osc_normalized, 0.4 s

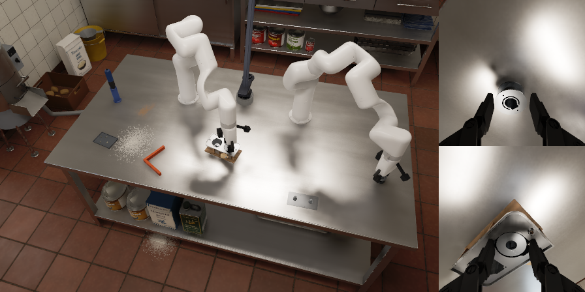R 418 20 834, 0 0 -100, 84 53 -1, 55. L 395 748 798, 0 0 -100, 78 -62 0, 58. Camera 1519 353 2156, -62 -22 -76, -28 96 -4

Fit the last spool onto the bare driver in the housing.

[0.000, 0.000, 0.000, 0.000, 0.000, 0.000, -0.25, -0.003, 0.001, -0.019, 0.000, 0.000, 0.000, 0.33]
